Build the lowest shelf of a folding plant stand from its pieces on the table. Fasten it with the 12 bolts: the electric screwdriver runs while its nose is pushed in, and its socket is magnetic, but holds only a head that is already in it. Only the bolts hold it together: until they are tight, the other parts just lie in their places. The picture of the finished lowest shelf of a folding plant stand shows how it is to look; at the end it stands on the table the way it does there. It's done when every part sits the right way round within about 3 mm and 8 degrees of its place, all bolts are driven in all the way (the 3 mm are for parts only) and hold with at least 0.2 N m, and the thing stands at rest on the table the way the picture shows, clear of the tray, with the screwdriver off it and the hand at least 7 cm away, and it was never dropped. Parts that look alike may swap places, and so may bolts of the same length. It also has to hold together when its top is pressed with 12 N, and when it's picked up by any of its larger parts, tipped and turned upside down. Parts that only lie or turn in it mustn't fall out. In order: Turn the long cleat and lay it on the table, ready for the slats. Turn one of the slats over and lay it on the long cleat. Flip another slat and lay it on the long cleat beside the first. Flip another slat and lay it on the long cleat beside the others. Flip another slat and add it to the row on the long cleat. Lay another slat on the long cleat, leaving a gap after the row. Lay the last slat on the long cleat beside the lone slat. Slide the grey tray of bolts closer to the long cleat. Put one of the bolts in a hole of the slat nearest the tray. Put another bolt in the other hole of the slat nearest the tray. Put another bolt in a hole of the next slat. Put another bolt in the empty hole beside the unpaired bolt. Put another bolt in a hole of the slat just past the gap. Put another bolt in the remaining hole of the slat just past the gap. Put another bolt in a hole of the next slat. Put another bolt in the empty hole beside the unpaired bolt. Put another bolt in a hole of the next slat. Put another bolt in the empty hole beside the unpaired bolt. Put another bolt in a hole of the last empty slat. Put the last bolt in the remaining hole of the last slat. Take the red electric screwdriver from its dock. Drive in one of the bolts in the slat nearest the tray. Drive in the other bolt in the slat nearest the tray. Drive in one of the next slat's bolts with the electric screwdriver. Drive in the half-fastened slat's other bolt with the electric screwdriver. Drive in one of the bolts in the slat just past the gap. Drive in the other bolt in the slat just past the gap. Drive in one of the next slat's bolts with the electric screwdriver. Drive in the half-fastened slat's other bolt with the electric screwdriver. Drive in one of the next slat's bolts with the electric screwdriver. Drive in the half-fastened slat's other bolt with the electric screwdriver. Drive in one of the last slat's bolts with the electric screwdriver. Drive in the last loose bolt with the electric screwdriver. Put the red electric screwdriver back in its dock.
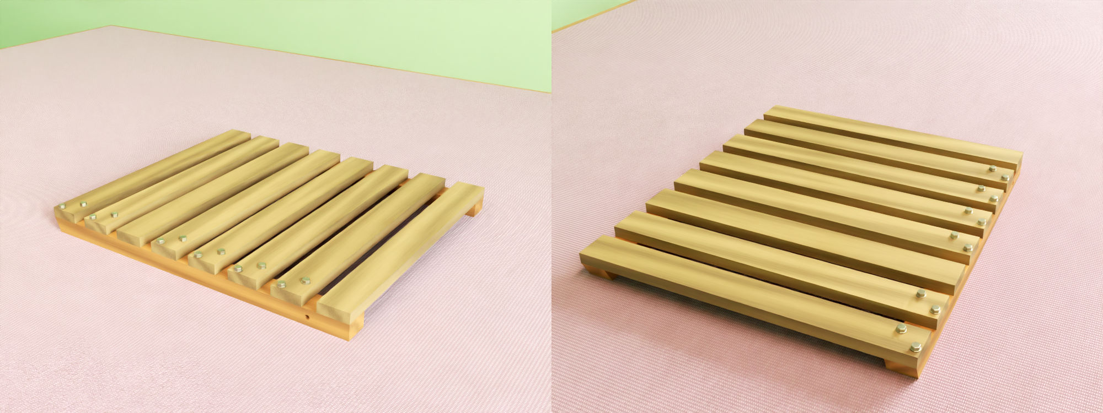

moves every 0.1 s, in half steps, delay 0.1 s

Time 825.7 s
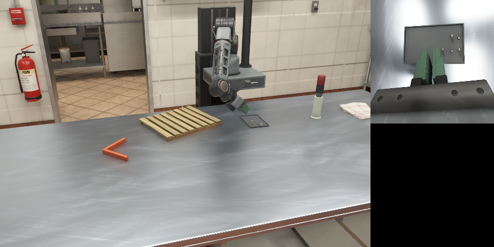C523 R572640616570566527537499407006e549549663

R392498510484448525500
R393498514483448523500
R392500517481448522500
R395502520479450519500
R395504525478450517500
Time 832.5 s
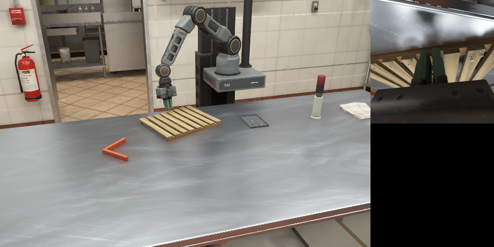C523 R476649650512597479582502557006e513535694

R500510503486500488500
R500510503492500493500
hold
hold
hold
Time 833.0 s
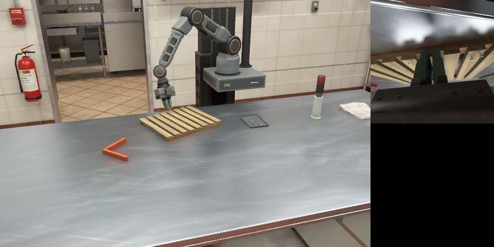C523 R476650651519593469582502557006e510537696

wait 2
R501506504
R501500504504500502500
R501494504509500506500
R501488502519500511500
R502486499525500516500
R503490498525500516500
R500492497517500512500
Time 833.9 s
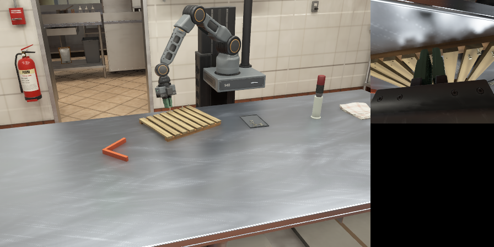C523 R476648651512597480582501557006e514534694

R499496498508500507500
hold
hold
hold
hold
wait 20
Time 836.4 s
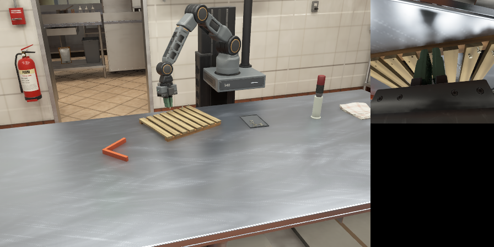C523 R476647651506599487582502557006e516533693

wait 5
R501506502
R501510502
R501512502
R498510501
R497506500
R497502500
